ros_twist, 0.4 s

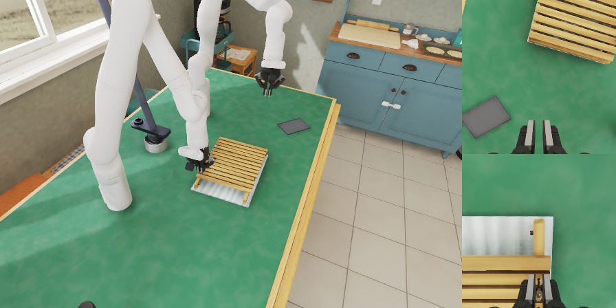R 289 -103 83, -1 12 -99, -100 -8 0, 7. L 418 270 271, 0 1 -100, -94 -34 0, 8. Camera 678 -801 889, -26 69 -67, 91 40 5

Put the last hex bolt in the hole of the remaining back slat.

right_twist: {linear: {x: 0.002, y: 0.002, z: -0.011}, angular: {x: 0.02, y: 0.00, z: 0.00}}
right_gripper: {position: 0.007}
left_twist: {linear: {x: 0.000, y: 0.000, z: 0.000}, angular: {x: 0.00, y: 0.00, z: 0.00}}
left_gripper: {position: 0.009}
